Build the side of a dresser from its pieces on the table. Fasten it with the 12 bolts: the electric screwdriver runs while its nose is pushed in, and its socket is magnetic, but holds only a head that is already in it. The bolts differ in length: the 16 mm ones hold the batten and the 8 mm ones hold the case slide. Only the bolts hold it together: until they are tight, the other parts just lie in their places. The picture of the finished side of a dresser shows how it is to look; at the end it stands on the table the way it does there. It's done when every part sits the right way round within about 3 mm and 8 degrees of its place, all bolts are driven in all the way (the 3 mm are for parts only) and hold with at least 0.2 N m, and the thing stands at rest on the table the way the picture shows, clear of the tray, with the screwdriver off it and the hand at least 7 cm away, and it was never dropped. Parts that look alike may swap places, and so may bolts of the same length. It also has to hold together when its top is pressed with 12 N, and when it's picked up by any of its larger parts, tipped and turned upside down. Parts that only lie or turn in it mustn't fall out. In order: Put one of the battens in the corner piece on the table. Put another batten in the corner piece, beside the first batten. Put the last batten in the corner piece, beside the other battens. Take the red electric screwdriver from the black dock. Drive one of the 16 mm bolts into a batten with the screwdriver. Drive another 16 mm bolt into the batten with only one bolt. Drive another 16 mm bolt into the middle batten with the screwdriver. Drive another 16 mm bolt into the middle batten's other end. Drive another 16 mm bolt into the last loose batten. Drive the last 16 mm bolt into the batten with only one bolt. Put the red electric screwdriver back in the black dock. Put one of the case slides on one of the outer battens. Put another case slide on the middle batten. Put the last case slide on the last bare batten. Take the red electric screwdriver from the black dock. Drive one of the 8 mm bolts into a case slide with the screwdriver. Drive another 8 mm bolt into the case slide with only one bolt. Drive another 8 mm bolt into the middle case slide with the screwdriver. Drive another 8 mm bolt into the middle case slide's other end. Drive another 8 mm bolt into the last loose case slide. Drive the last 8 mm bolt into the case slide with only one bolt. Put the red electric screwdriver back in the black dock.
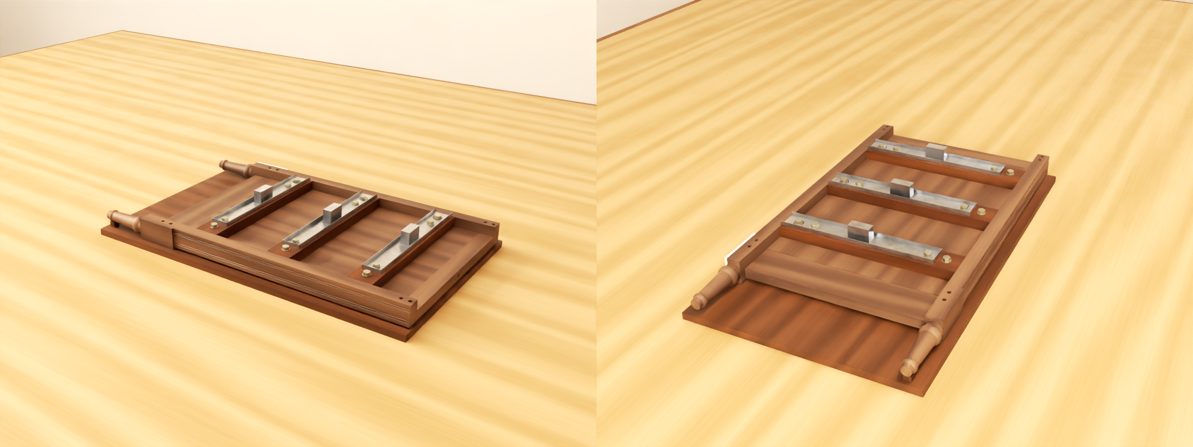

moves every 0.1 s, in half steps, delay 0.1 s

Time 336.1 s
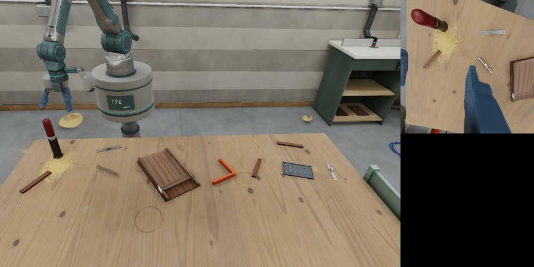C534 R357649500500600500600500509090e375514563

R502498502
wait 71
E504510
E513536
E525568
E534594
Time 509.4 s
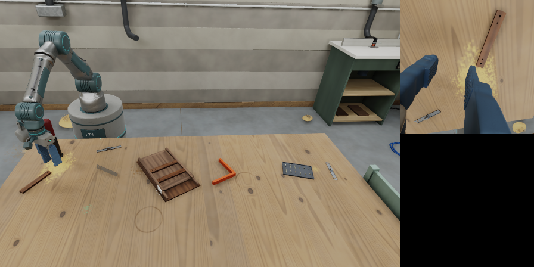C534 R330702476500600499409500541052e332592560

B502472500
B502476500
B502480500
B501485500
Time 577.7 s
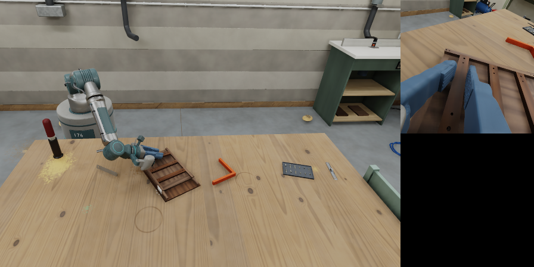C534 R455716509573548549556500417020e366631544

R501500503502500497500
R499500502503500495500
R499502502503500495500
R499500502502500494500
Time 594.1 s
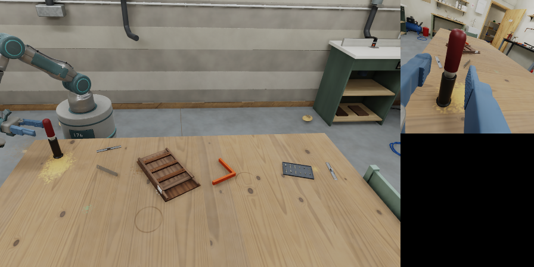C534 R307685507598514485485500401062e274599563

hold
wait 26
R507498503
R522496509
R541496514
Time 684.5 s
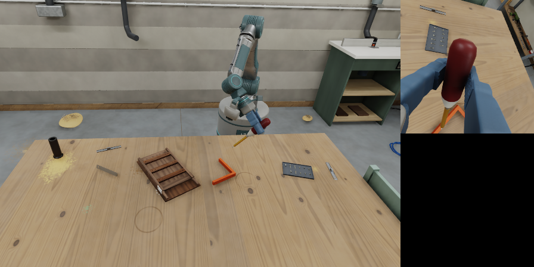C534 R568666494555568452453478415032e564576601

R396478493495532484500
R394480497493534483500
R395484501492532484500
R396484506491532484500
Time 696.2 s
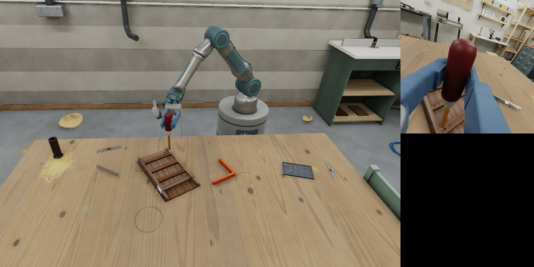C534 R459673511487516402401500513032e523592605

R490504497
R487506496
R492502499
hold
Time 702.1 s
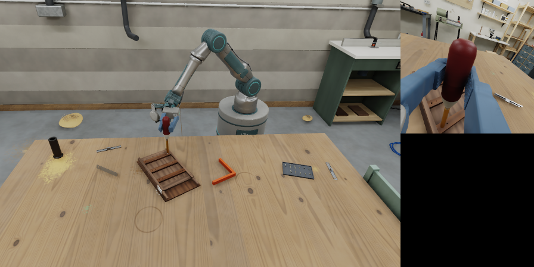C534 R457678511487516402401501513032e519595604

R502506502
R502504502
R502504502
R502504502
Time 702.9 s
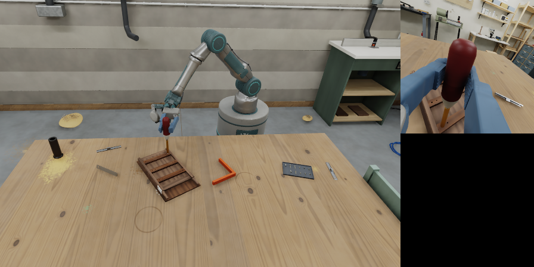C534 R457679511487516402401501513032e519596603

hold
R502504502
hold
hold
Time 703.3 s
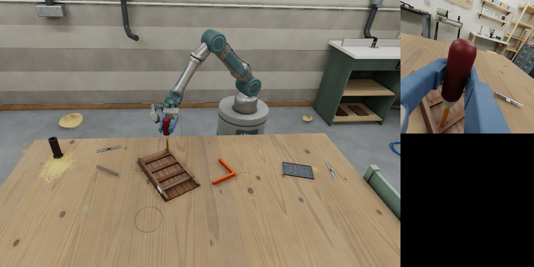C534 R457679511487516402401501513032e519596603

hold
R502504502
hold
hold
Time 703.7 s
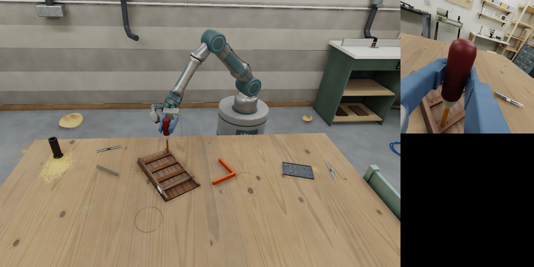C534 R457679511487516402401501513032e519596603

hold
R502504502
hold
hold
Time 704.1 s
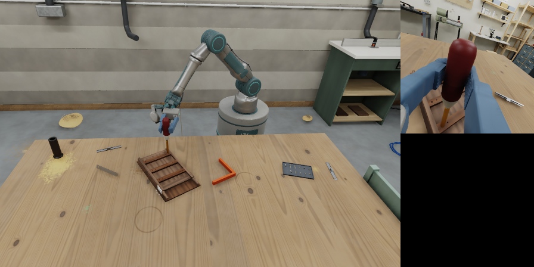C534 R457679511487516402401501513032e519596603

hold
R502504502
hold
hold
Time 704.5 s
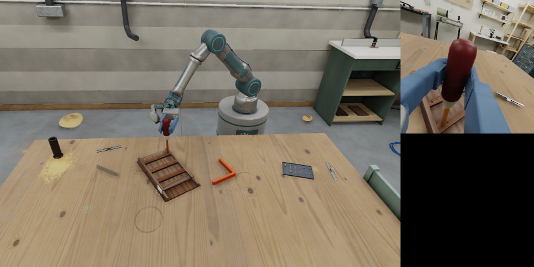C534 R457680511487516402401501513032e518596603

R502504502
hold
hold
R502504502
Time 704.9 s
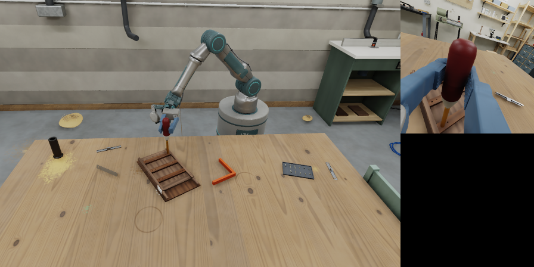C534 R457680511487516402401501513032e518596603

hold
hold
R502504502
hold
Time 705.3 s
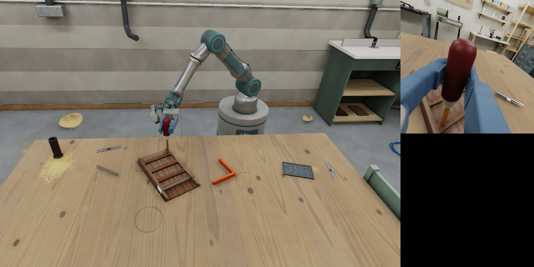C534 R457680511487516402401501513032e518596603

hold
R502504502
hold
R502504502
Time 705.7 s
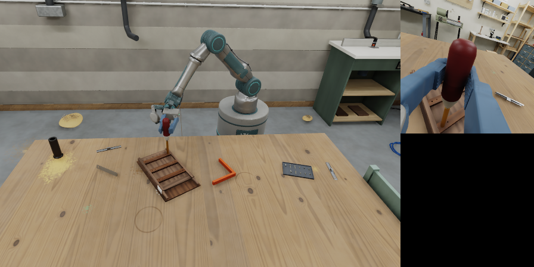C534 R457680511487516402401501513032e518596603

hold
R502504502
R502506502
hold
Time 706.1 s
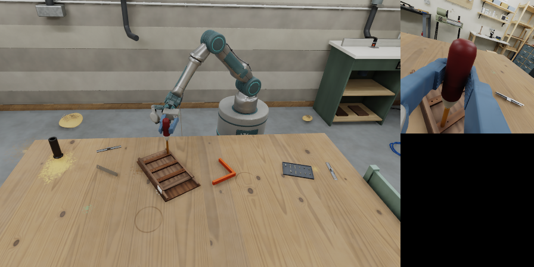C534 R457680511487516402401501513032e518597603

R502504502
hold
R502504502
hold
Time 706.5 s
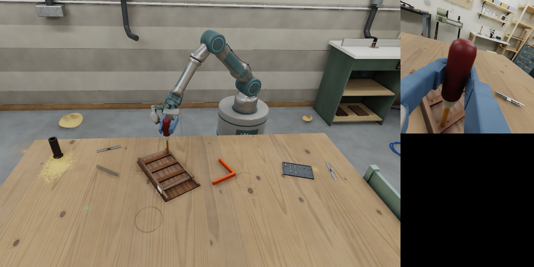C534 R457680511487516402401501513032e518597603

hold
hold
R502506502
hold
R502504502
R502504502
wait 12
R502500502
R502498502
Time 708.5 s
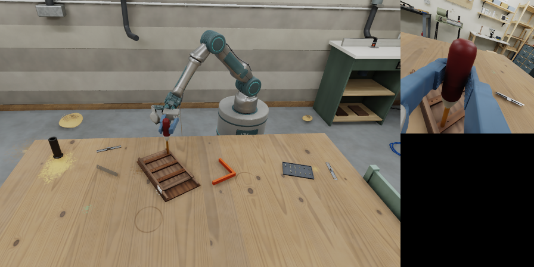C534 R457680511487516402401501513032e518597603

R502498500
R502498498502500502500
R501500492506500501500
R502502486510500501500
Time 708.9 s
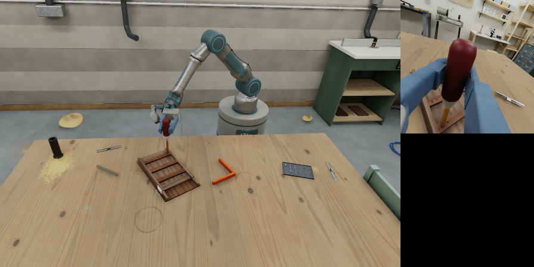C534 R457680510487518402401501513032e519596603

R500502482514500498500
R499502480514500498500
R499504480516502498500
R499504478516502498500
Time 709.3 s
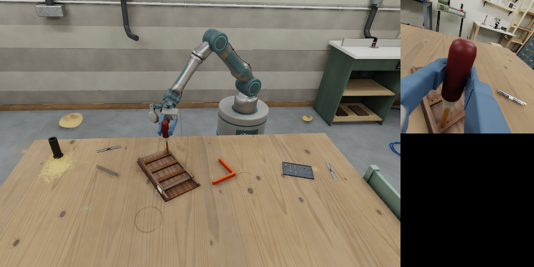C534 R456681505488530405401501513032e522594601

R499506478518500498500
R497506478516500498500
R499506480516500500500
R500506482514502500500
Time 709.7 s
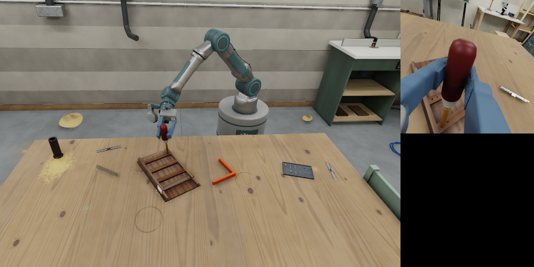C534 R456683500489543411401501513032e524594599

R500504484510502501500
R500502486508500499500
R501498490506500499500
R499492492504500499500
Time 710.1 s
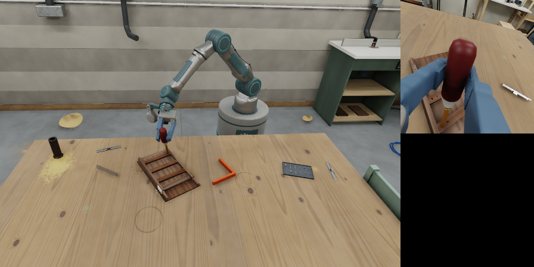C534 R455684497489551415401501513032e525594597

R499482494502500500500
R500480498504500499500
R502484500
hold
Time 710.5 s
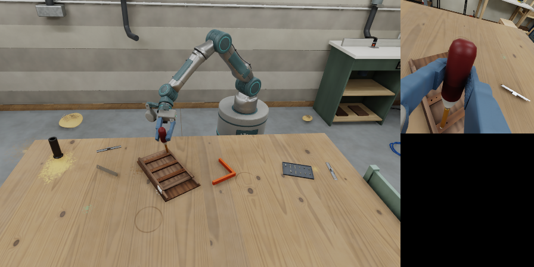C534 R455682496489553416401500513032e525594597

hold
hold
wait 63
R502486502502500500500
R504478501504500499500
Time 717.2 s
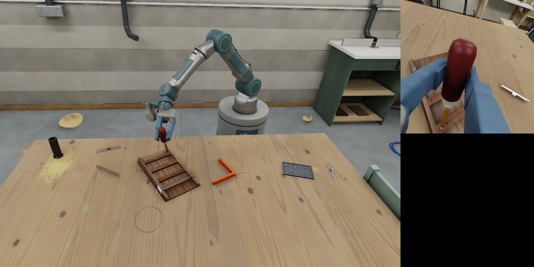C534 R455682496489553416401500513032e526594597

R518472500504498499500
R536472497500494500500
R558472496496486499500
R576472497494480499500
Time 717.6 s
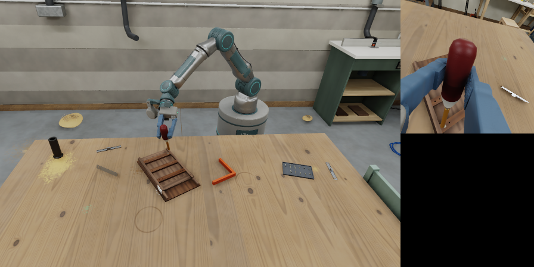C534 R460677495491554416401500511032e530590598

R598476497492474499500
R614476496492472500500
R618480498492472500500
R616482495492474498500
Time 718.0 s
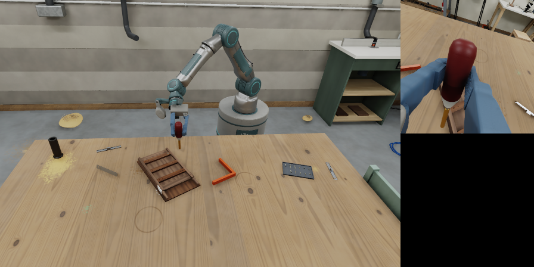C534 R477673494504550413400500495032e535587600

R617486495492474497500
R616488494492474497500
R616488497492474497500
R615486498493476496500
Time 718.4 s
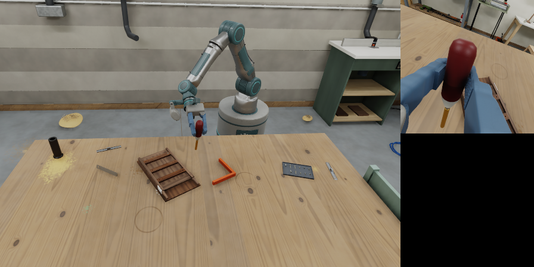C534 R504671492522544413403500475032e544582600

R615486499492476498500
R616488497494474498500
R616488498495474496500
R618490498493476495500
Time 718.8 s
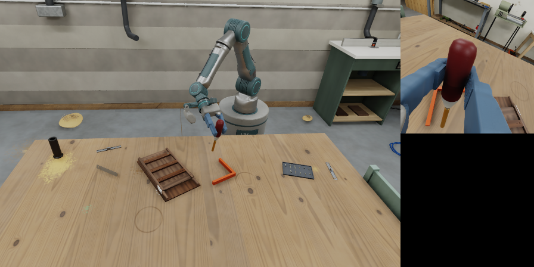C534 R525669491535540416408500461032e549580600

R618494498493476497500
R619494497493474496500
R619494497494474494500
R618494497494474494500
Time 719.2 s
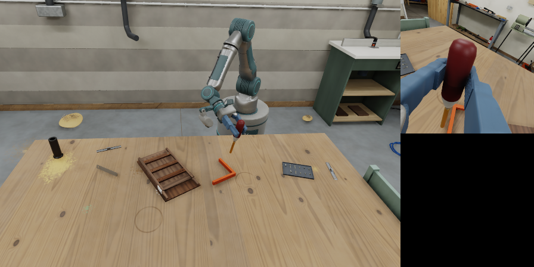C534 R552668490552535422417500444032e556579597

R618496500495474494500
R618496500494474495500
R618500500494476495500
R615502500494474495500
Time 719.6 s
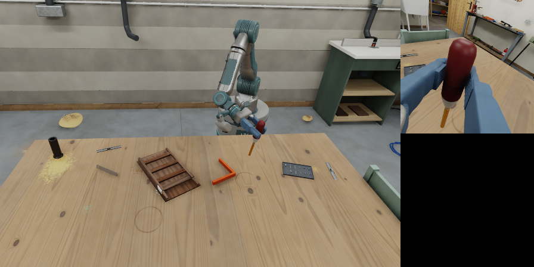C534 R574668489565530430427500432032e560580594

R612504499496474493500
R610504500496474493500
R612508498495472494500
R610510497495472494500
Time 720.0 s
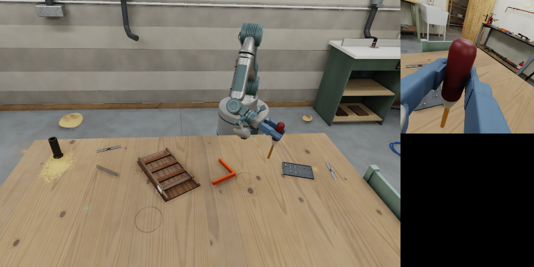C534 R600669488579524444442501418032e567584585

R608514495496470491500
R602518499497470490500
R584524501496472493500
R563528502497478493500
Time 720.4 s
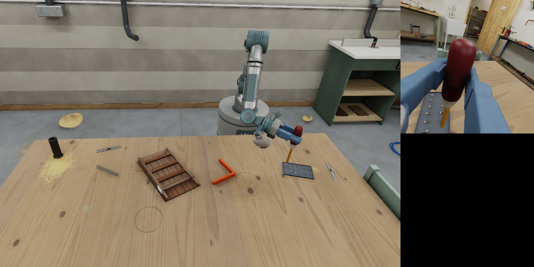C534 R622673487591518462461501408032e572591573

R540530503498486494500
R524530502499494498500
R511518502500498500500
hold
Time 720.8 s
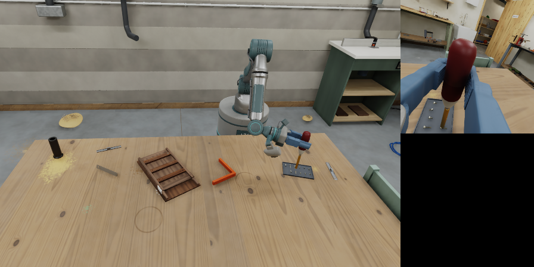C534 R629679487594515469469500405032e574596567

hold
hold
hold
hold
R501496502
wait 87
R501494502
R504482501501498504500
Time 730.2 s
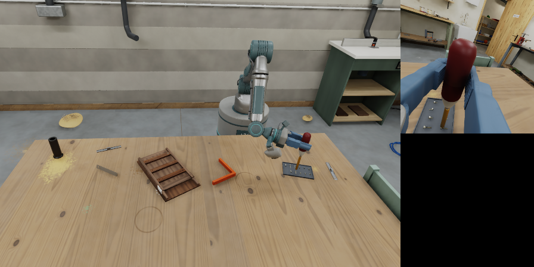C534 R630680487594515469469500405032e574596566

R513472500503496510500
R534470500507492523500
R553478502511488534500
R570488503510484543500
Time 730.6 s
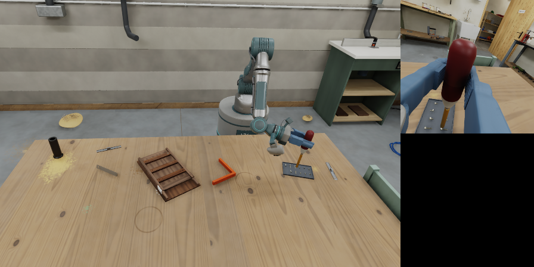C534 R635676487593526474473501404032e578591572

R574502505511482549500
R573518512508482552500
R568528518506482552500
R566538522506482552500
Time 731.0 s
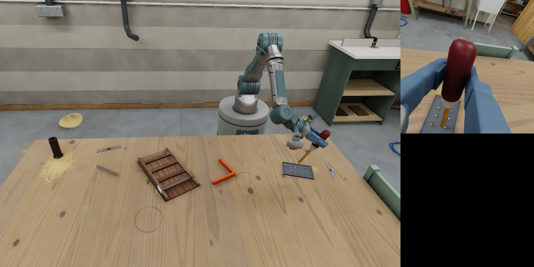C534 R648677488583555487485500401032e586589575

R561546525504484550500
R550548524502484546500
R539544522500486542500
R527540519501488534500
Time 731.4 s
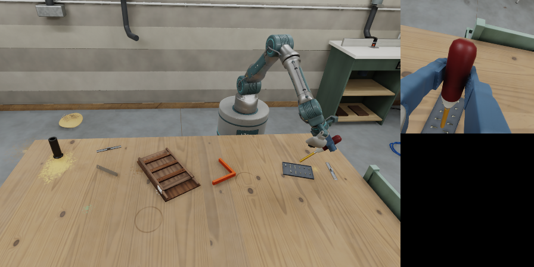C534 R662688493556583499499500400032e601592574

R518532516500492524500
R506518510500496512500
hold
hold
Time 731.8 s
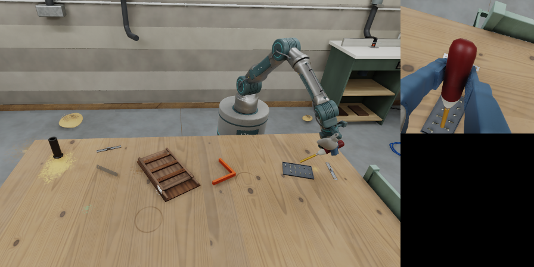C534 R666695495543590501504500400032e606594574

hold
hold
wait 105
R498492502
R492480500500500492500
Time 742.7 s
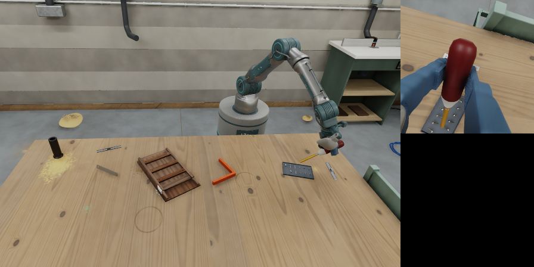C534 R666695495543590502504500400032e606594573

R484466499501500482500
R470452497503500470500
R460444497503500462500
R448440492504500454500
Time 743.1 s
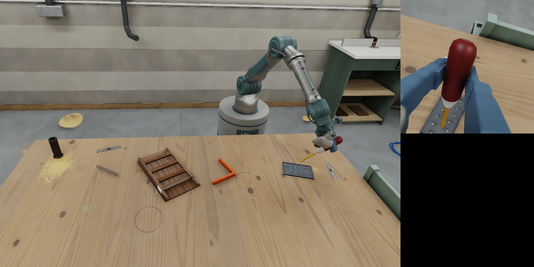C534 R661686494560580502504500400032e598591574

R440440490502500448500
R434450490502500444500
R430462492502500444500
R428474490504498446500
